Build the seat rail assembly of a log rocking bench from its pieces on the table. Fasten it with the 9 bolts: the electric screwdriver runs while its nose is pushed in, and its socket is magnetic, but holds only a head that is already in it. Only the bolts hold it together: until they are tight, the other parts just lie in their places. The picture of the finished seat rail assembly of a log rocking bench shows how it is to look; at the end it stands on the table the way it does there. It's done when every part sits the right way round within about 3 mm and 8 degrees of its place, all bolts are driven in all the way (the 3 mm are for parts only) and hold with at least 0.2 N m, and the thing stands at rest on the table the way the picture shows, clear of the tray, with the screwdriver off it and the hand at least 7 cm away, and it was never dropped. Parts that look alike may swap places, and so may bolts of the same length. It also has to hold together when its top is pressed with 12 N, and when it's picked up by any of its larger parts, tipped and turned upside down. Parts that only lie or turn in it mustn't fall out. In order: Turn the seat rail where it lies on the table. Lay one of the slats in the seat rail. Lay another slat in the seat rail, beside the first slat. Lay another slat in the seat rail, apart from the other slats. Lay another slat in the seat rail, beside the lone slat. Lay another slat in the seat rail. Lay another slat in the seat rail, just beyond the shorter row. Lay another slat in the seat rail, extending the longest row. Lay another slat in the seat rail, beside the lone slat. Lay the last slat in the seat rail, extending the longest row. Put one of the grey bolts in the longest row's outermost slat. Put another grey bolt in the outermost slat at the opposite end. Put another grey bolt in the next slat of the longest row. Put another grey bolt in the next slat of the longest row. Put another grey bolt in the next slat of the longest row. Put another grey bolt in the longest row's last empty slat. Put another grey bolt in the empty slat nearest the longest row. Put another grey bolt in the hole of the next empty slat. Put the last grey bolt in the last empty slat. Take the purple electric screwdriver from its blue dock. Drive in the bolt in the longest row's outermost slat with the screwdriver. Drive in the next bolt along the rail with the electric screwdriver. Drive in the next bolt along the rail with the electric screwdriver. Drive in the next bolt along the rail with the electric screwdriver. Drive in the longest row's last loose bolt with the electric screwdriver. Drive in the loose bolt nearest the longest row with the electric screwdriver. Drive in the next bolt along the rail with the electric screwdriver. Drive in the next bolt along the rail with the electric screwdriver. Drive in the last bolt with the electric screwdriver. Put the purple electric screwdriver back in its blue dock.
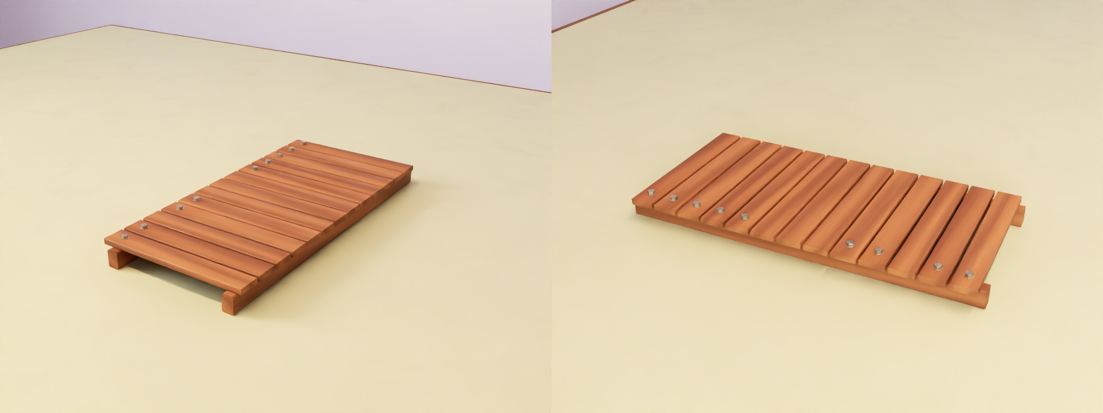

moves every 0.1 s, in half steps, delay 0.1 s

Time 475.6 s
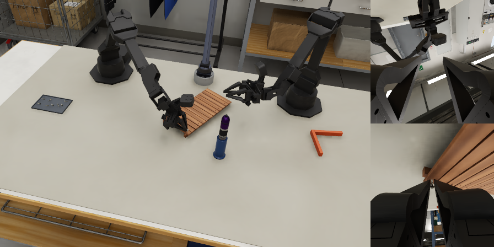C544 R506715464560579487519502598006 L539675475401499487513475404035

hold
R505456491491500495500
R502476496494500497500
R500492498496500498500
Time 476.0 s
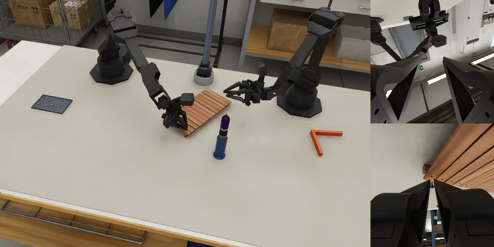C544 R506714464561578486519502598006 L539675475401499487513475404035

R500498498498502498500
R502498498
R502496496
R502496496
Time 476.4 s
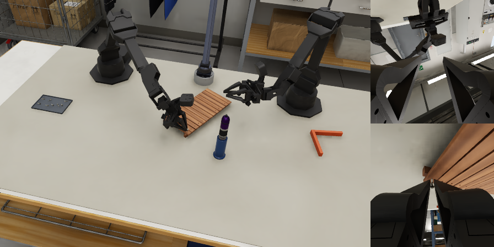C544 R505716464560578486519503598006 L539675475401499487513475404035

hold
hold
hold
hold
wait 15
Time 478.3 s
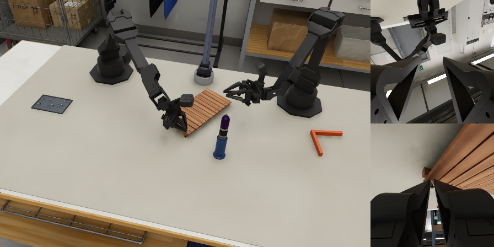C544 R505716464560578486520502598006 L539675475401499487513475404035

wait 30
R502490496
hold
R504492496
hold
hold
hold
R504490496
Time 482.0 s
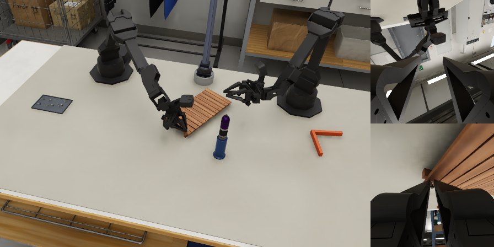C544 R505717464560579486520502598006 L539675475401499487513475404035

hold
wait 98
R504486498
R506484497496500498515
R506484497496500498507
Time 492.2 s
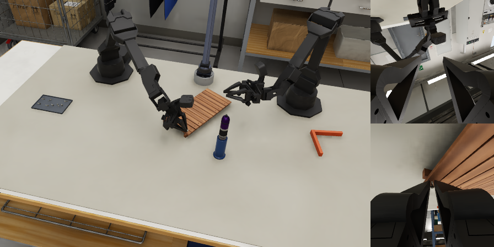C544 R506717464561578486520502598009 L539675475401499487513475404035

hold
hold
R504480496
R505464493496500496500
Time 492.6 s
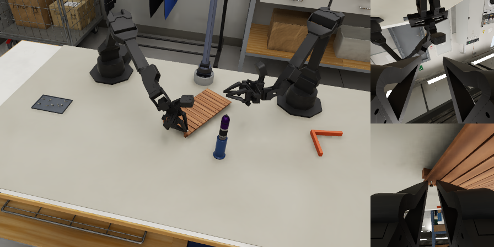C544 R506717464560578486520502598013 L539675475401499487513475404035

R507444491493500495500
R505430491491498495500
R503418492
R495412492487494495500
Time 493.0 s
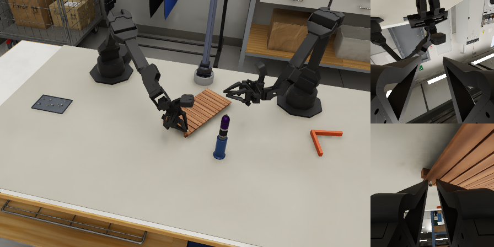C544 R506715465560579487519502598013 L539675475401499487513475404035

R484416498484490500500
R472424501478482502500
R460432506475476507500
R453442511473470509500
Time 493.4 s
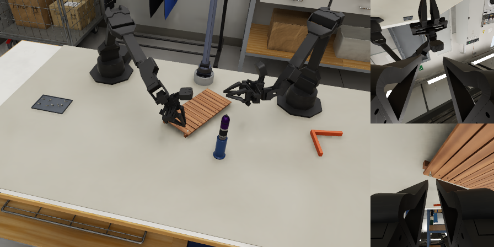C544 R502709466559580486510510599013 L539675475401499487513475404035

R447448514471466509503
R441450514469464509500
R439454514469464509495
R437456515471464511500
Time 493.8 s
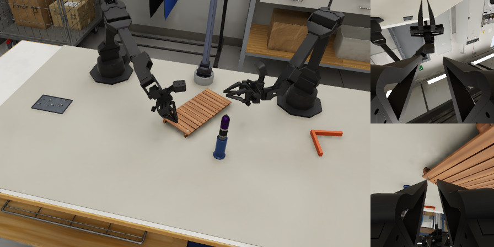C544 R493706469556582487488523596015 L539675475401499487513475404035

R437458517471464511500
R440460518473462511500
R440460518473462509500
R442460518473462509500
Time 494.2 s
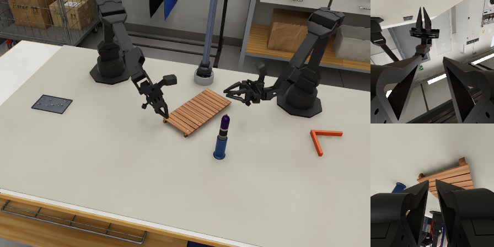C544 R485705472553584488468533589011 L539675475401499487513475404035

R441460516473462509500
R441460516475462509500
R440462518475460509500
R438464521475460509500
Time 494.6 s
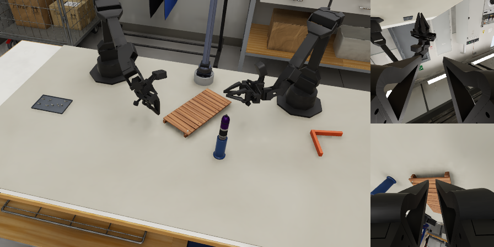C544 R475703475550586490446540574011 L539675475401499487513475404035

R438466521475460509500
R438468521477460508500
R438470521479460506500
R438472519479458506500
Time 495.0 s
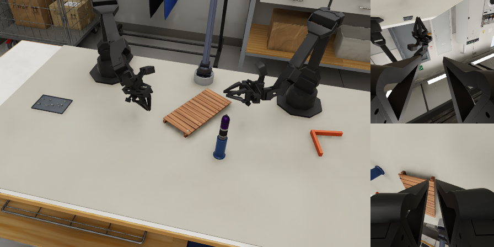C544 R464701479547588492426544551011 L539675475401499487513475404035

R437472517479458506500
R435474517479458506500
R434476519479460506500
R434478521478460504500
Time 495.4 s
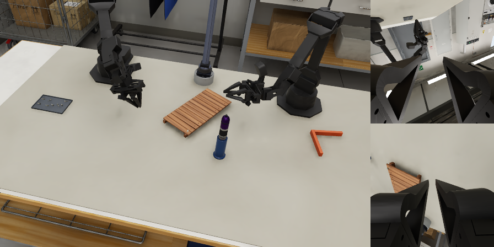C544 R454701482545589495414544526011 L539675475401499487513475404035

R434478521480458504500
R434480521480458504500
R436480521480458504500
R436482521480458504500
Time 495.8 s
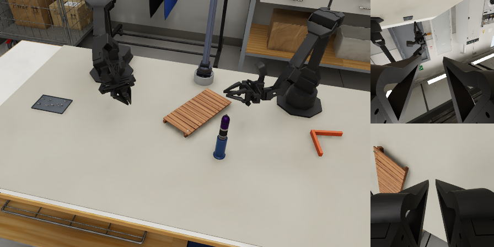C544 R443700486543590498410543500011 L539675475401499487513475404035

R436482521480458502500
R434484519482458502500
R433488517482458502500
R435490517482456500500
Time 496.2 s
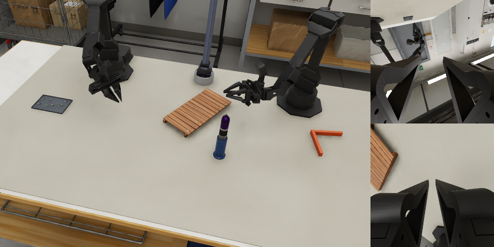C544 R433701489542591501413541473011 L539675475401499487513475404035

R438490519482456500500
R438494519482458498500
R438498519484458498500
R436502521486458497500
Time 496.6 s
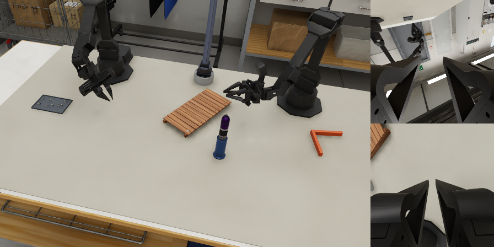C544 R423702492542590504424538448011 L539675475401499487513475404035

R436506523488458497500
R436508525487458495500
R436508525487458495500
R436506521485458493500
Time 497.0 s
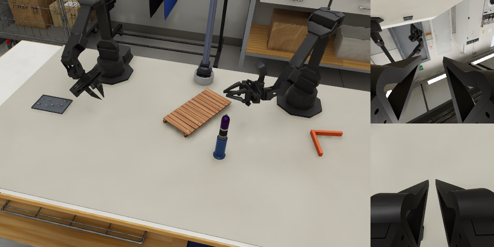C544 R413703495543590507441534427011 L539675475401499487513475404035

R433504517483458494500
R433504517483458494500
R433504517483460494500
R433504517483460492500
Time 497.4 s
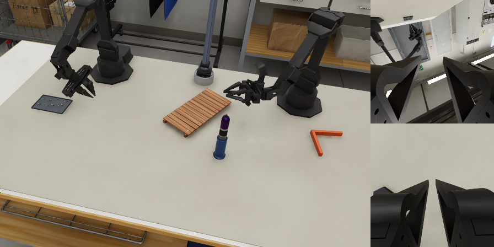C544 R402705499544589510463529412011 L539675475401499487513475404035

R433504517483460492500
R433504517483460490500
R435504515483460490500
R433506515483460490500
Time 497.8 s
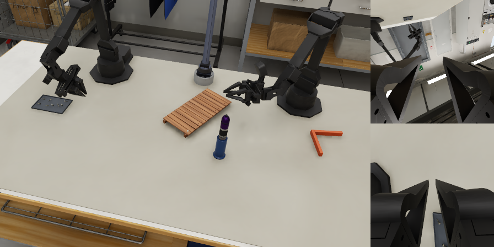C544 R392707503547587513487522403011 L539675475401499487513475404035

R431508515481462490500
R431508517481462488500
R434508519481462488500
R434508519480462486500
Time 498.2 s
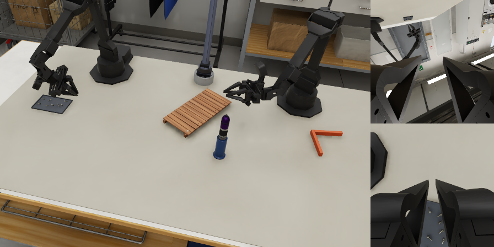C544 R382709506550585515511511401011 L539675475401499487513475404035

R434510519480462486500
R434514519481466488500
R438516519481470488500
R447520514483476492500
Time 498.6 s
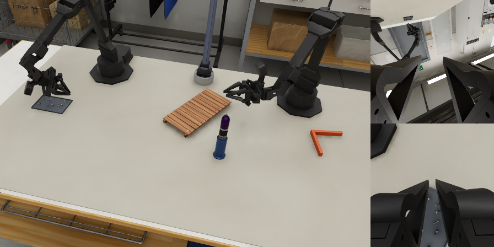C544 R372712510553583517533499405011 L539675475401499487513475404035

R459524510487482493500
R475524507
R486522503496494498500
R492514501
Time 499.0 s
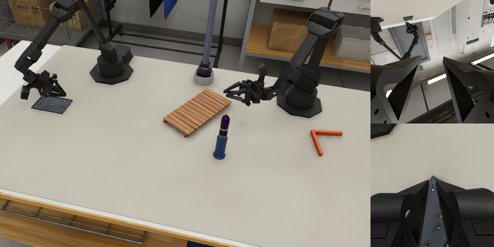C544 R368717512555582518540493409011 L539675475401499487513475404035

hold
hold
hold
hold
R498498500
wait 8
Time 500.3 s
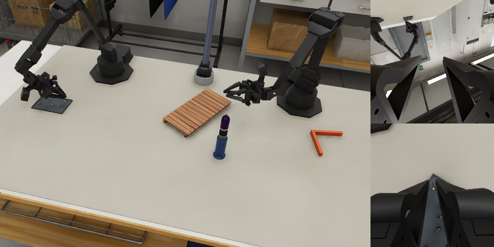C544 R368718512555581518541492409011 L539675475401499487513475404035

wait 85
R498500496500502502500
R497506494500504502500
R497512494
R497518492498504502500
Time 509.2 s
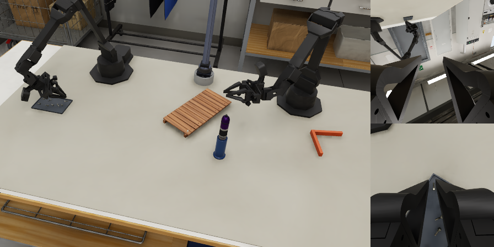C544 R368719512555582518540493409011 L539675475401499487513475404035

R497518492498504500500
R499516494
R500512496
R500508498
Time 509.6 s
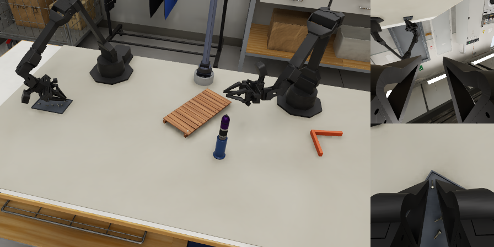C544 R368722511555582517539493408011 L539675475401499487513475404035

R500508498
R500506500500500498500
hold
hold
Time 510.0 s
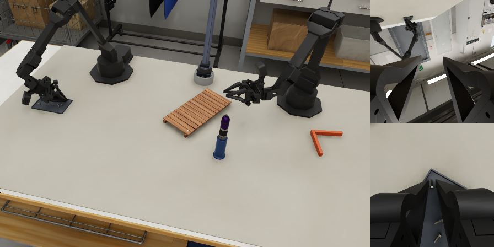C544 R368723511556581517538493408011 L539675475401499487513475404035

hold
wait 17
R500502498500500500489
hold
hold
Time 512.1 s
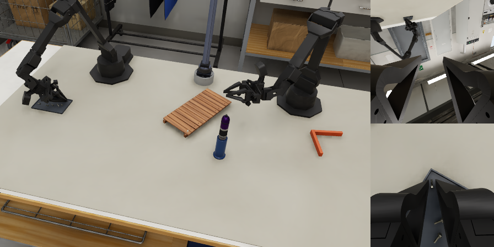C544 R368723511556581517538493408007 L539675475401499487513475404035

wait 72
R498494496500500502500
R493478493496500504500
R497464488494500505500
R505450489492498505500
R519440490488494505500
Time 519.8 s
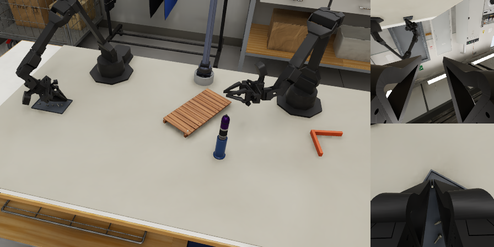C544 R368721511556581517538493408006 L539675475401499487513475404035

R539436490485488508500
R568440493481480506500
R596444492475474509500
R614454492471470509500
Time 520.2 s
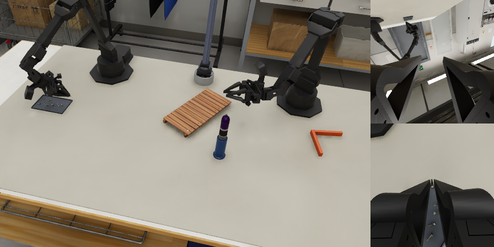C544 R377714511553583515546487412006 L539675475401499487513475404035

R624460493467468509500
R626466495467468507500
R626468495467468507500
R626468495469468507500
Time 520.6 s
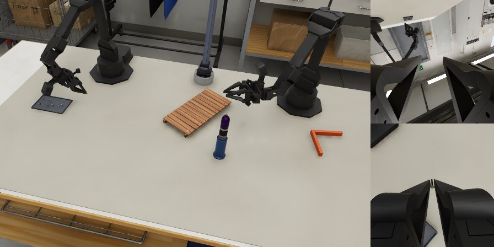C544 R397709510547587511562476425006 L539675475401499487513475404035

R629468499469468507500
R631466500469468507500
R633468500466468506500
R633470500466468506500
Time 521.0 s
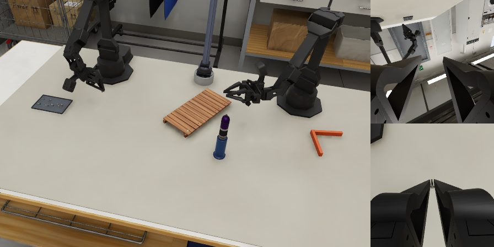C544 R418705510542590505575468443006 L539675475401499487513475404035

R633474504466468504500
R635474506468468503500
R635472500466466504500
R637472498466466504500
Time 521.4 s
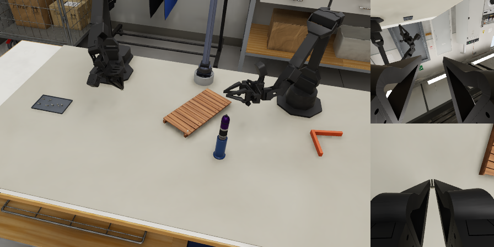C544 R440702511539592499585463463006 L539675475401499487513475404035

R635476498466466504500
R635478498466466504500
R635480498468466503500
R637484500468466503500
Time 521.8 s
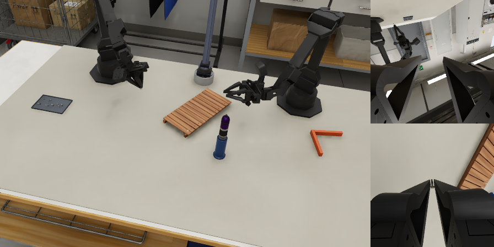C544 R461701513537592491591462486006 L539675475401499487513475404035

R639484500468466501500
R639482500466466502500
R639482500468466501500
R641484499468464501500
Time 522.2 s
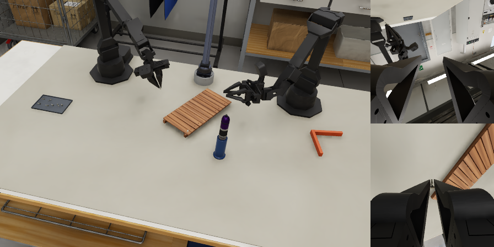C544 R482700514537591484593464509006 L539675475401499487513475404035

R643488499468464501500
R643492499466464502500
R643496503466466502500
R639496506468464501500
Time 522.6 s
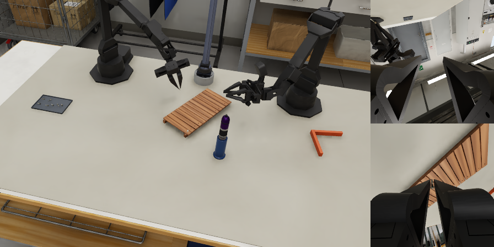C544 R503701514538589476590470533006 L539675475401499487513475404035

R638494508468464499500
R637494506468464501500
R639500504468466501500
R641504503468464501500
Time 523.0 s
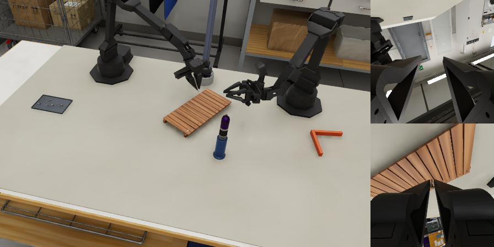C544 R524703516541586470582480554006 L539675475401499487513475404035

R641504505468464501500
R635502506468466501500
R623500507470470501500
R605504507474474501500
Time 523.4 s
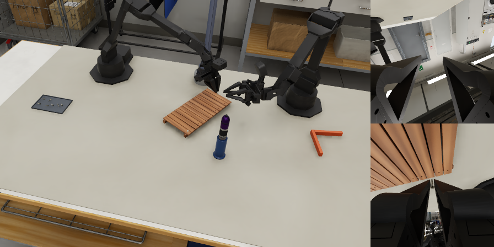C544 R545706517545582464570492571006 L539675475401499487513475404035

R583508503480480498500
R556510500486486497500
R530512499
R516506498496496496500
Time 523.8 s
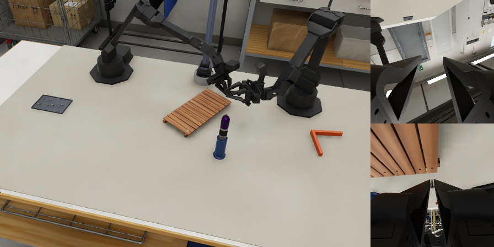C544 R554711518547580462564500577006 L539675475401499487513475404035

R510498499
R506492499
hold
hold
hold
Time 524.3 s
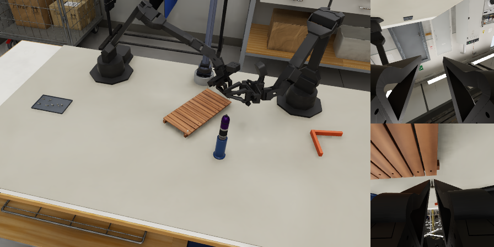C544 R555713518547580462563500578006 L539675475401499487513475404035

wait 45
R506474499499500494500
R508460499499500490500
R506456497
R502458498499502488500
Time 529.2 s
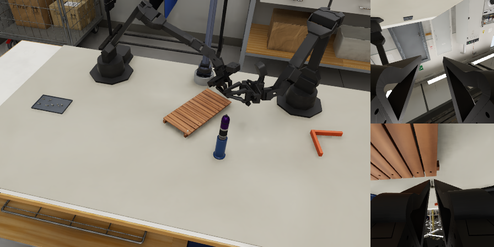C544 R555713518547580462563499578006 L539675475401499487513475404035

R500460498499502488500
R500462496
R500474496499500490500
R500492496499500494500
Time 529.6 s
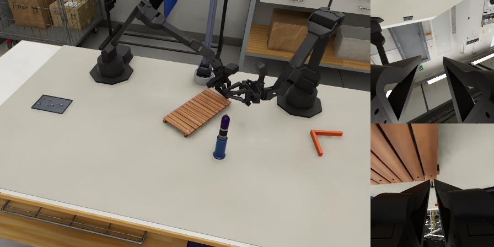C544 R554715518548579463564498577006 L539675475401499487513475404035

R502496496
R504496498500500496500
R504496498
R504496496
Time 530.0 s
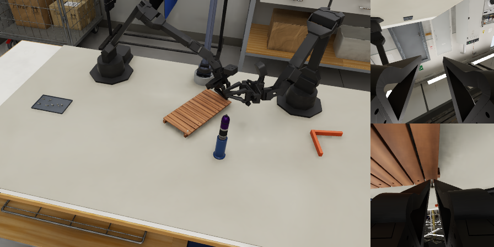C544 R553716519549579463564497577006 L539675475401499487513475404035

hold
hold
R502496496
hold
hold
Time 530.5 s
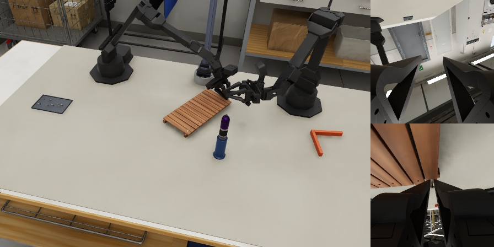C544 R554716518549579463563497577006 L539675475401499487513475404035

hold
hold
hold
hold
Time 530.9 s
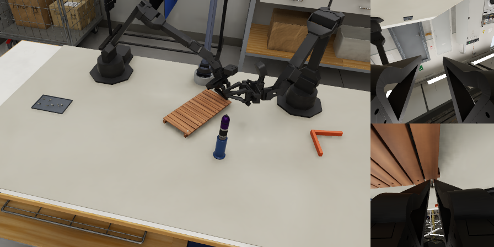C544 R554716518549579463563497577006 L539675475401499487513475404035

hold
hold
hold
hold
hold
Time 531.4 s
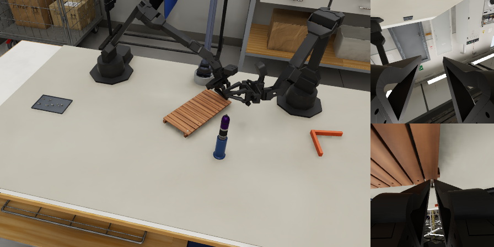C544 R554716518549579463563497577006 L539675475401499487513475404035

hold
hold
hold
hold
